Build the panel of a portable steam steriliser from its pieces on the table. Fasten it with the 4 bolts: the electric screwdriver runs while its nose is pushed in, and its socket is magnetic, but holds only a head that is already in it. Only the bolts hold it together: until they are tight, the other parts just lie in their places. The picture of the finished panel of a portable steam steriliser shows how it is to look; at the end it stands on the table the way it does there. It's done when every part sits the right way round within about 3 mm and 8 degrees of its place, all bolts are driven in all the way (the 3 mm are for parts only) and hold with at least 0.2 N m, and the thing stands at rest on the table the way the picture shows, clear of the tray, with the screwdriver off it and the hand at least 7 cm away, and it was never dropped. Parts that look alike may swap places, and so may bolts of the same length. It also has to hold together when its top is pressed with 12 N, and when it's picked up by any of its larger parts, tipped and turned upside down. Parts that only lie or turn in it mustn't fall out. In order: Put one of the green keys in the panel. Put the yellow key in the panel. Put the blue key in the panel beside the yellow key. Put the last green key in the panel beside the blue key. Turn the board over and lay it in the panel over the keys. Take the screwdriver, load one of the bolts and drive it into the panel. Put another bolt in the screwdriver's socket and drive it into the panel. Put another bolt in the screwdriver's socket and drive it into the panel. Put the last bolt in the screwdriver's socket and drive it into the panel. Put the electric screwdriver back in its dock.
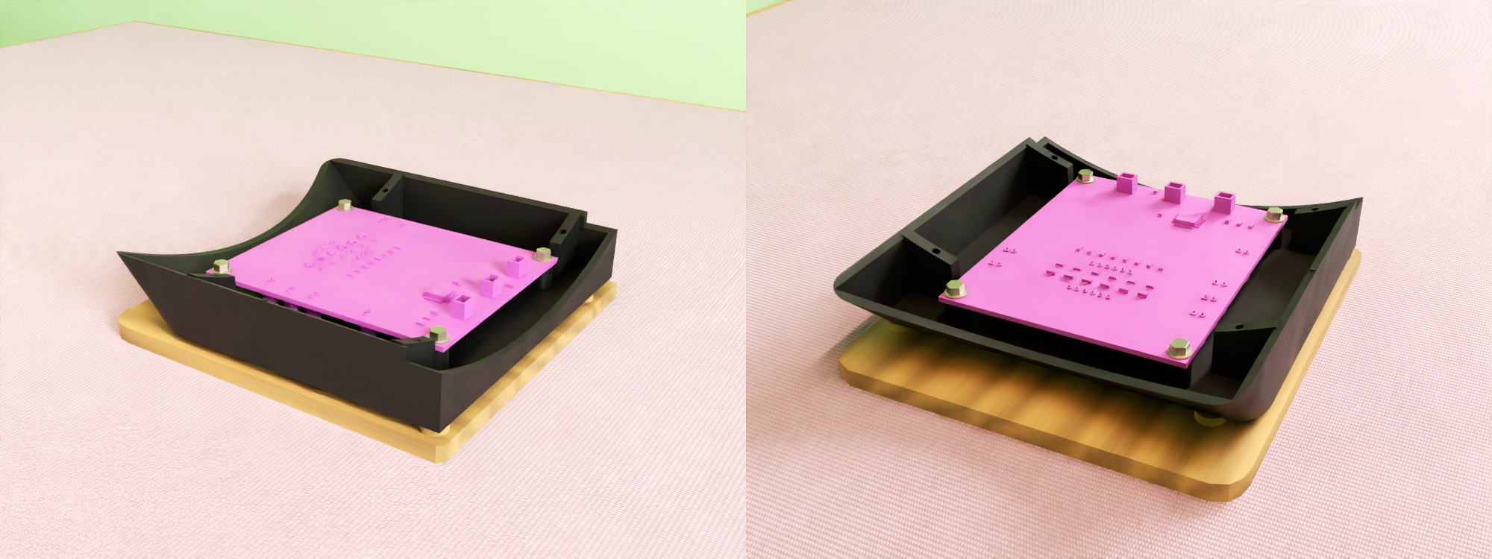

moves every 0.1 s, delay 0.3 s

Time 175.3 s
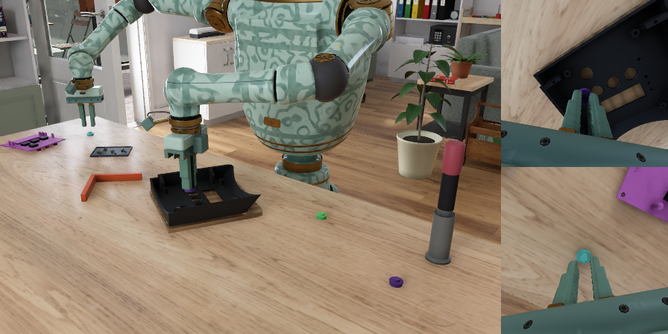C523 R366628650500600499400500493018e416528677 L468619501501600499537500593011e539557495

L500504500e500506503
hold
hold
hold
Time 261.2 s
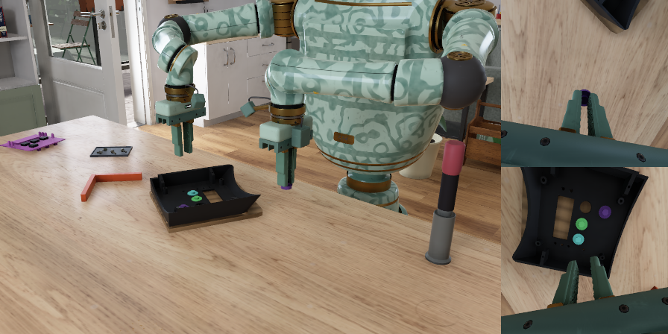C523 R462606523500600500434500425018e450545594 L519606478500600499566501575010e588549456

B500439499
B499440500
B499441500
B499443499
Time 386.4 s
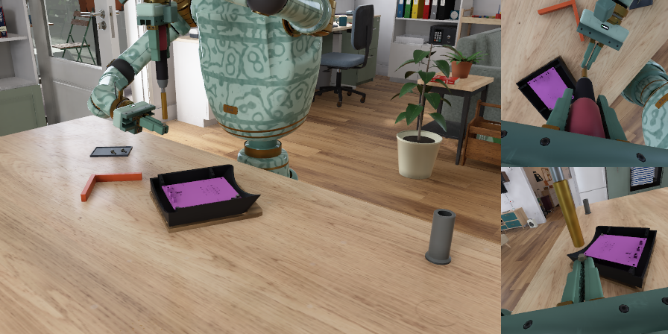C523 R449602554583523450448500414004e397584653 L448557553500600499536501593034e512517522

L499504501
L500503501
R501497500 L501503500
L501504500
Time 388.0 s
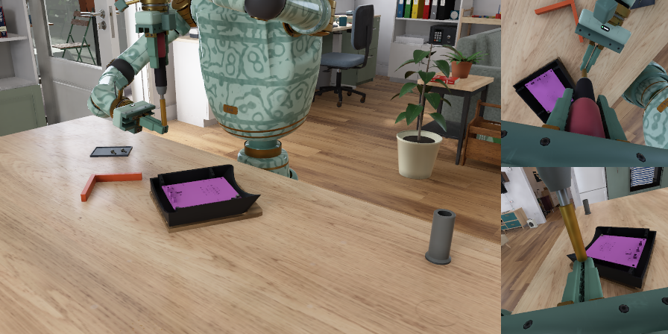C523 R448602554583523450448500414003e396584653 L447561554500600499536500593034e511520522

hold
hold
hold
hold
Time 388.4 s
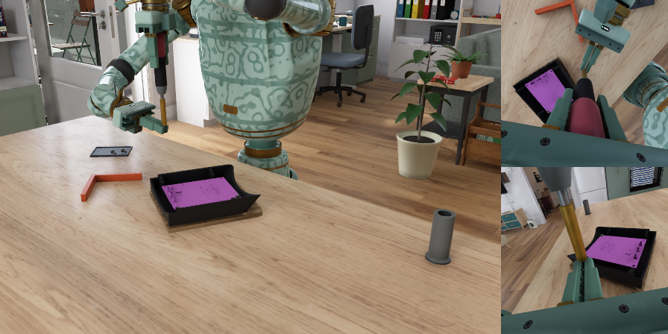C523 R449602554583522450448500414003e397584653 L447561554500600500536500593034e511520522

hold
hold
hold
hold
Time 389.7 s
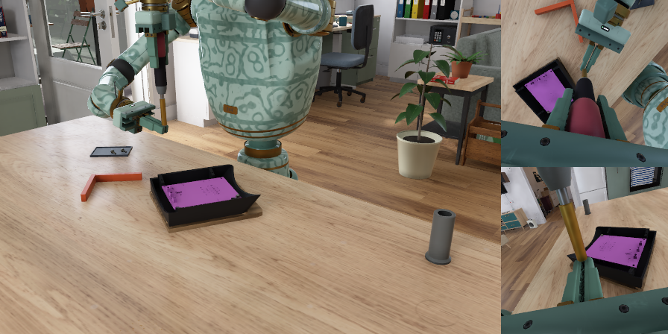C523 R448602554583522450448500414003e397584653 L447561554500600500536500593034e511520522

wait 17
R501500501500500501514
R501500501500500501508
hold
hold
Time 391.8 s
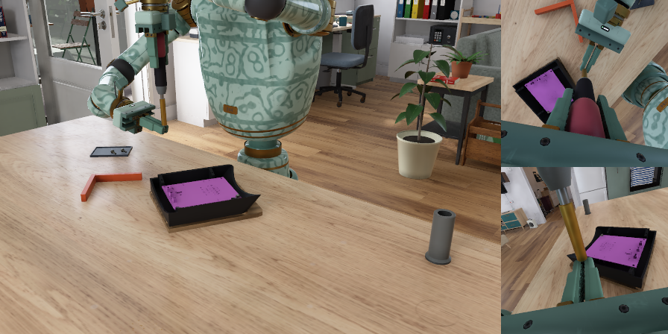C523 R448602554583523450448500414004e397584653 L447561554500600500536500593034e511520522

L501498501
L501495500
L502492498
R497498502 L502495490
R493498505501500500500 L502502481
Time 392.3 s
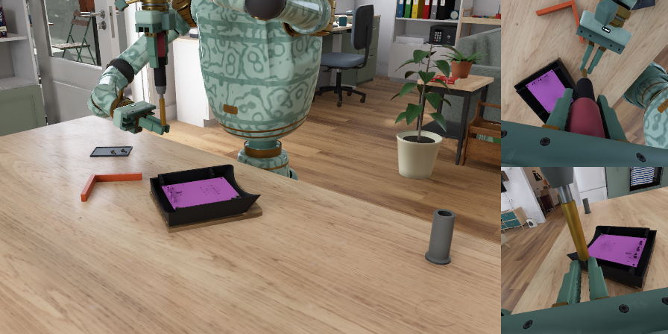C523 R449602554583523450448500414012e396584653 L447561554500600499536501593034e511519522

R490498509503501499500 L504513470
R487498511507502498500 L506522464e517517489
R488500511513504498500 L505527461
R491503510518506498500 L502528461
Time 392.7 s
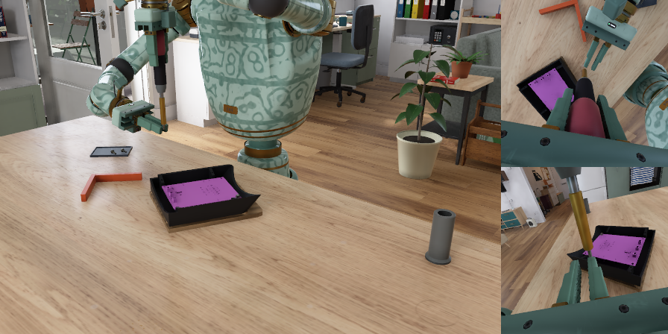C523 R447602555583524450448501415012e396583654 L448560549500600499536501593034e513519521

R492505511521508497500 L502527462
R492506512522508497500 L504525467
R493506512522508497500 L504523477500500501500
R493506512522508497500 L502520487
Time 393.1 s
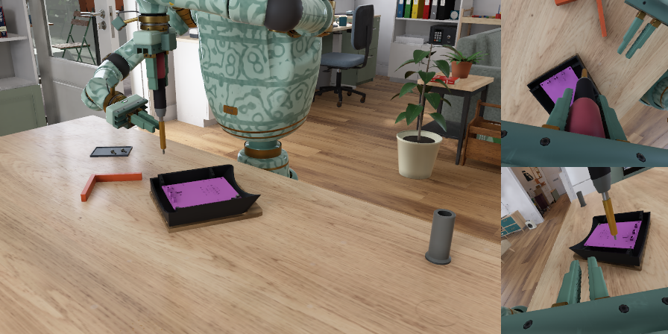C523 R442602559581531450443518420012e391579658 L450572532500600499536501593034e520526517

R493506513521509497500e491483504 L501513495
R493505513520510497500 L501507500
R491505512520511498500
R491507511520512498500
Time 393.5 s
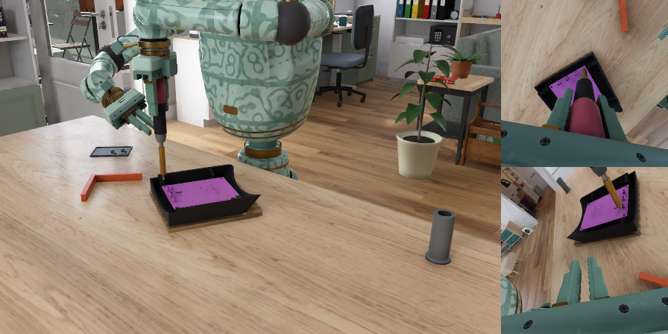C523 R438605564576544452435545438012e387573661 L451583521499600500536501593034e524532515

R491507512520513498500 L500498500
R491507513520513499500
R492505512520513499500
R492505513519514498500
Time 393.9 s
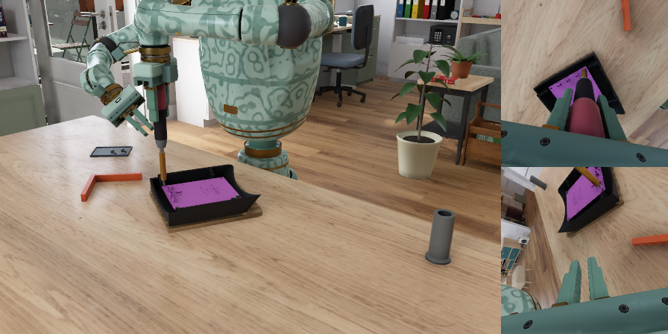C523 R434608569570556456429562467012e384567663 L451585521499600499536501593034e524533515

R492505513518515499500
R493505513518515500500
R493506514517516500500
R492506513517517500500
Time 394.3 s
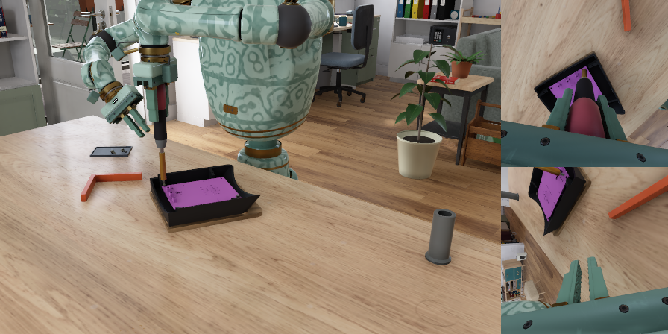C523 R430611574562568461427568502012e382562665 L451585521499600499536501593034e524533515

R492505513517517500500
R492504513516517501500
R492504512515517501500
R492504512515518501500
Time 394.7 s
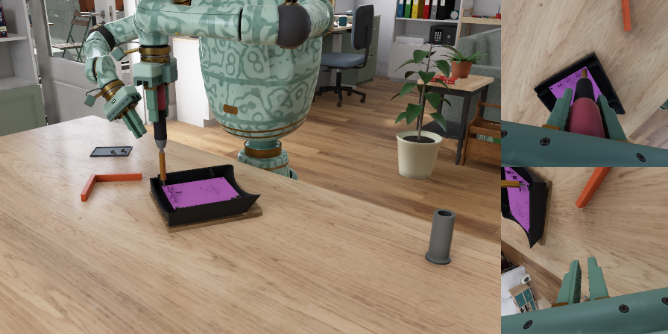C523 R427614579553578466432563537012e380559667 L451585521499600499536501593034e524533515

R492505512514518502500
R492505512513519503500
R491505512513520503500
R491505512513520503500
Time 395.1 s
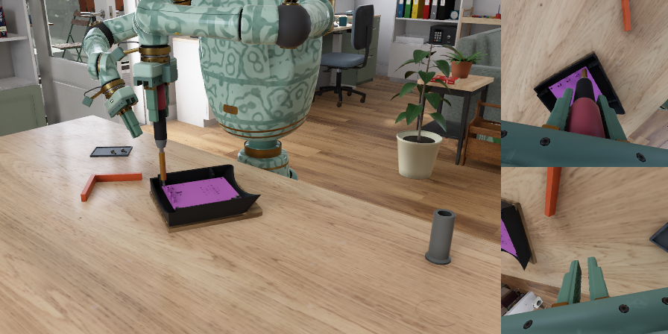C523 R423616584543586472445549567012e379556668 L451585521499600499536501593034e524533515

R491504513512520503500
R491504513512520504500
R492505513511520504500
R492505512510521504500
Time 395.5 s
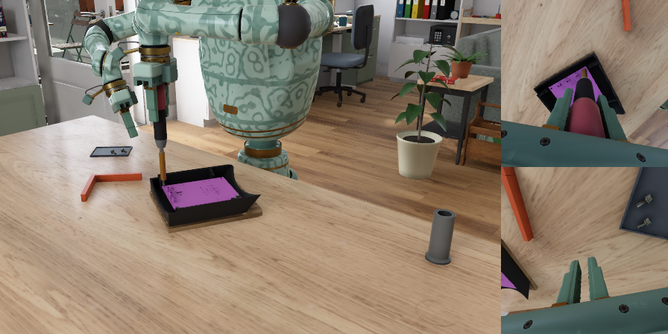C523 R418619589532592479467531589012e379555669 L451585521499600499536501593034e524533515

R491505512509521505500
R492504512508521506500
R493504512507521506500
R493504513507521506503e499497498
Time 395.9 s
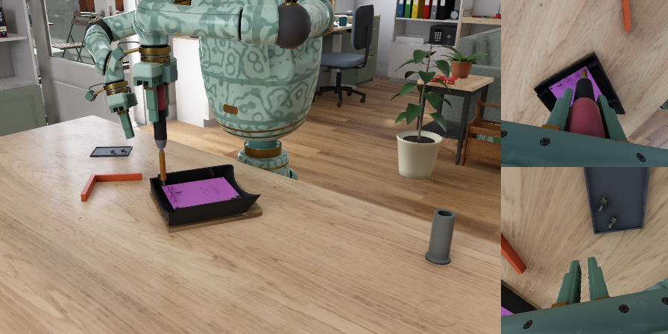C523 R414621595521597486496515599012e379554669 L451585521499600499536501593034e524533515

R492505514508520506500
R492506512507519506497
R495510508505514505500
R497512506503508503500
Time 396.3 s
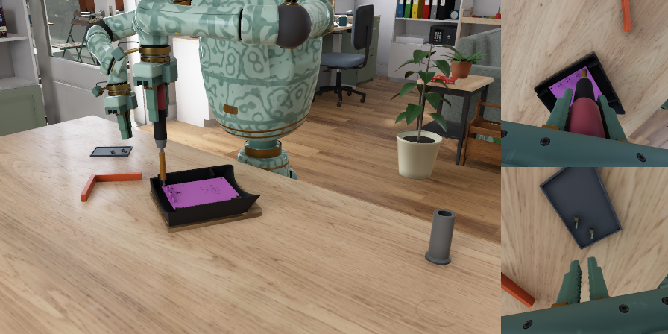C523 R410623600508599493527505596013e379554670 L451585521499600499536501593034e524533515

R498511504501504501500
R500508502
R500504501
hold
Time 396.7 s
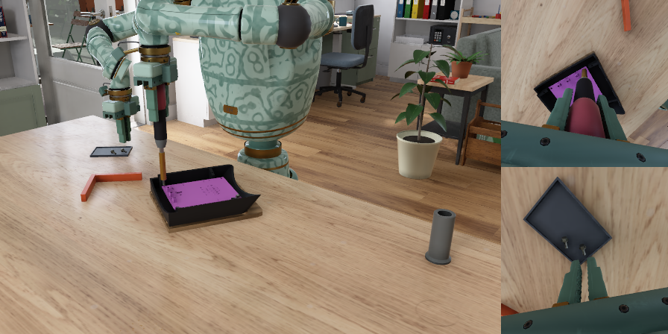C523 R407627604500600500547500588010e379555669 L451585521499600499536501593034e524533515

hold
R501499500
hold
hold
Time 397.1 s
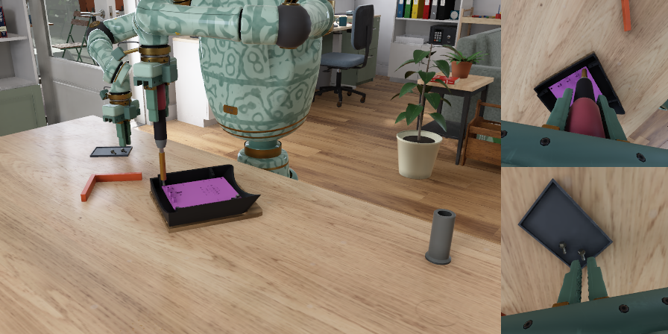C523 R407630604500600500548500587010e379556669 L451585521499600499536501593034e524533515

hold
hold
hold
hold
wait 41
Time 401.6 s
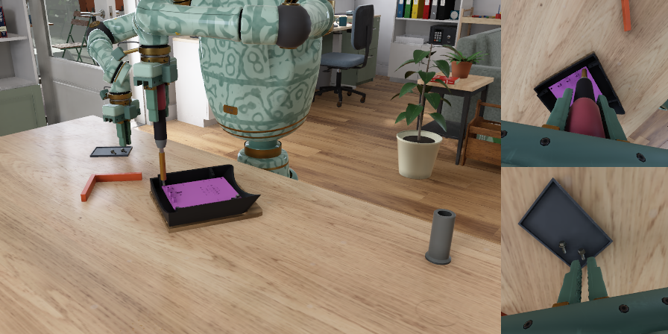C523 R407630604500600500548500587010e379556669 L451585521499600499536501593034e524533515

hold
hold
hold
hold
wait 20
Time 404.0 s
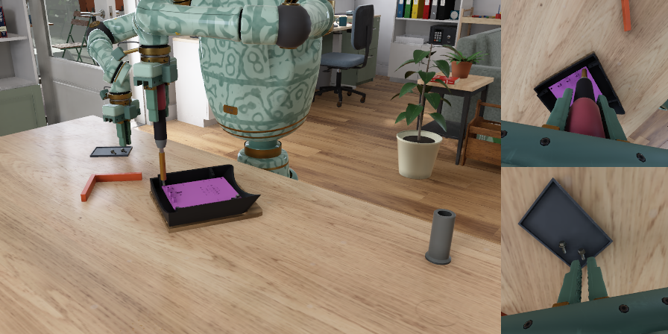C523 R407630604500600500548500587010e379556669 L451585521499600499536501593034e524533515

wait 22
R500501500 L501499501
R500503500 L501500501
R501506500 L501501501
R501508500 L501502501
R501508500 L501502502
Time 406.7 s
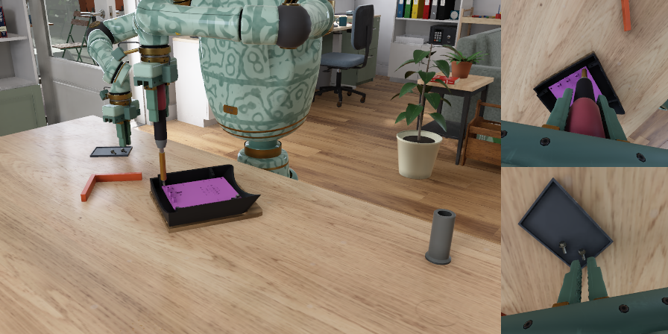C523 R407630604500600500548500587010e379556669 L451586521499600499536501593034e524533515

R501506500 L500502502
R501505500
R500503500 L501501501
R498501501
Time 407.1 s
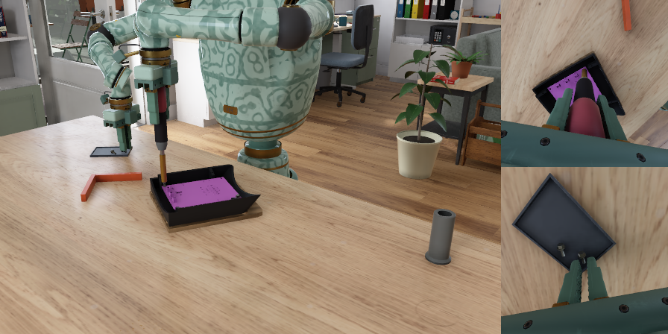C523 R407633604500600500548500588010e380558668 L452587521499600499536501593034e524534515

R497500502
R496500502
R494500502
R494500502
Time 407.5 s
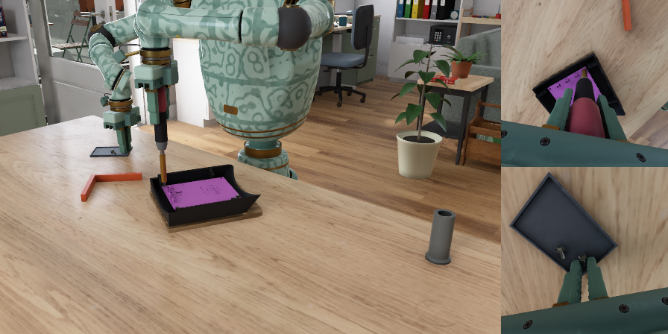C523 R407635604500600500548500587010e380559668 L452587522499600499536501593034e524534515

R495499502
R497500501
R499501500
R501502499
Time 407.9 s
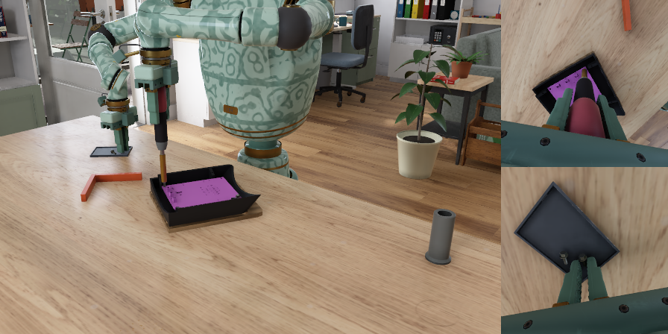C523 R405635605501600500548500587010e380558669 L452587522499600499536501593034e524534515

hold
hold
R500500500500500500490
hold
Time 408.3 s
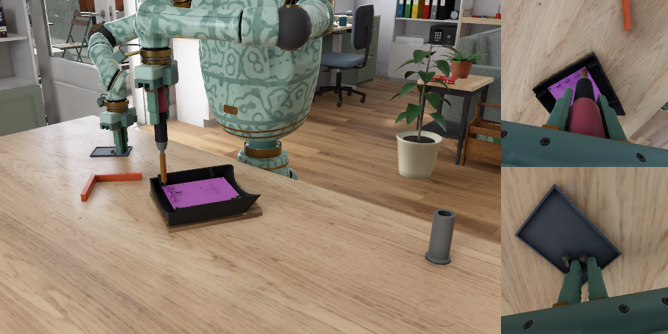C523 R404635605500600500548500587010e380559670 L452587522499600499536501593034e524534515

hold
hold
hold
hold
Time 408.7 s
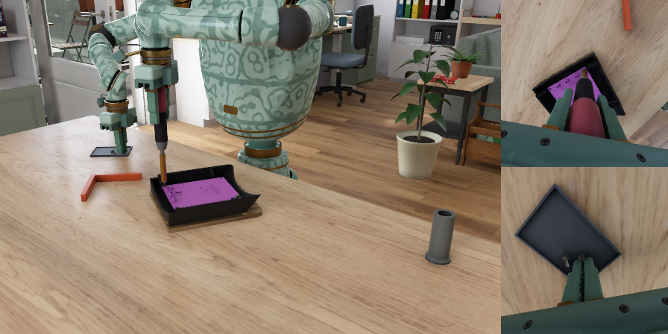C523 R404636605500600500549500587003e380559669 L452587522499600499536501593034e524534515

hold
hold
hold
hold
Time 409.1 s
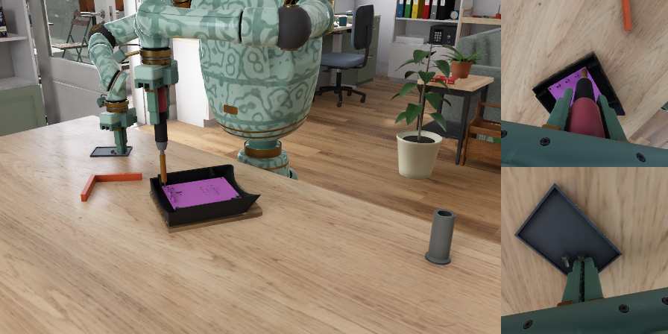C523 R404636605500600500549500587003e380559669 L452587522499600499536501593034e524534515

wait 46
L500500501
L500500502
L501499502
L501498502
hold
